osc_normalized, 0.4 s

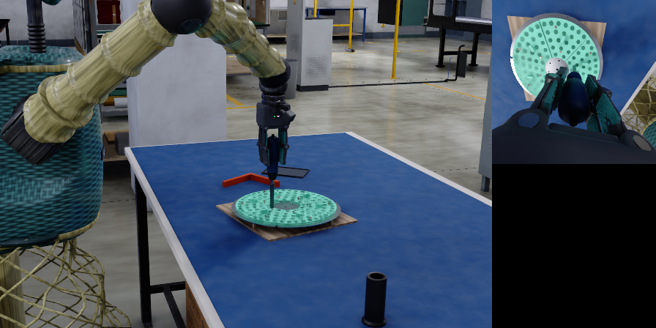R 661 -102 185, 0 1 -100, -99 -15 -1, 34. Base. Camera 370 -1765 646, 12 95 -27, 99 -13 0

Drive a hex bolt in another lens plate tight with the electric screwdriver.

[0.007, -0.002, 0.014, 0.000, 0.000, 0.000, 0.57, 0.000, 0.000, 0.000]
